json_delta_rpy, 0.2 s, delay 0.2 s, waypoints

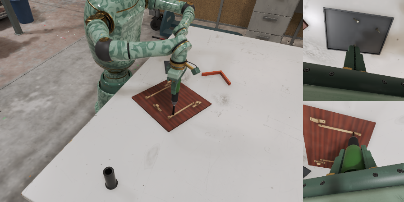R 588 -357 183, 0 0 -100, 0 -100 0, 36. L 445 68 37, -1 -1 -100, -37 93 -1, 2. Base. Camera 815 -1074 792, -32 66 -68, 90 44 0

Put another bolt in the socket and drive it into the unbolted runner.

{"right": {"position": {"x": -0.3, "y": -0.6, "z": -4.9}, "rotation": {"roll": 0.5, "pitch": -0.3, "yaw": 0.0}, "grip": 0.01}, "left": {"position": {"x": 7.8, "y": -19.2, "z": 20.2}, "rotation": {"roll": -3.9, "pitch": 2.0, "yaw": 3.8}, "grip": 0.00}, "base": {"forward": 0.1, "left": -0.2, "turn_left": 0.0}}
